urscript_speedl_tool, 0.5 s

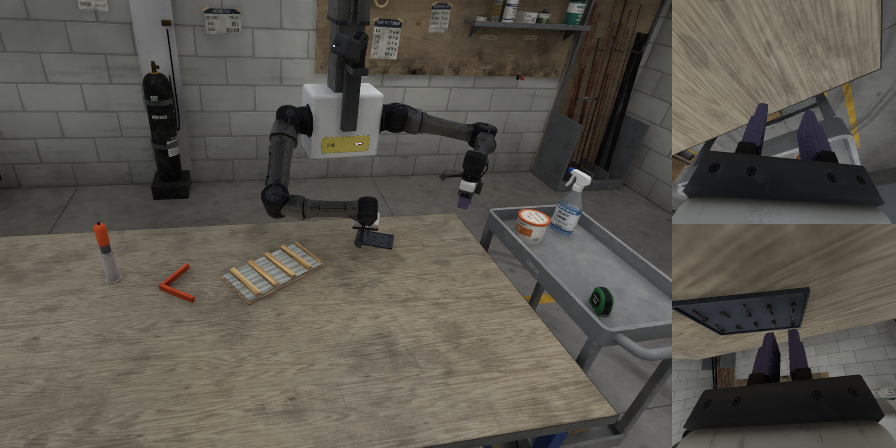R 170 910 1395, 6 83 56, -100 1 9, 14. L 547 800 1448, 0 100 0, 45 0 89, 39. Base. Camera 969, 4 54 84, 100 -6 0

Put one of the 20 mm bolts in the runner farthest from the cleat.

speedl(in_tool([0.007, -0.022, 0.013, 0.03, -0.03, 0.07]), a=5) # right
rq_move(216) # right
speedl(in_tool([0.000, 0.000, 0.000, 0.00, 0.00, 0.00]), a=5) # left
rq_move(149) # left
set_base([0.000, 0.000, 0.000])
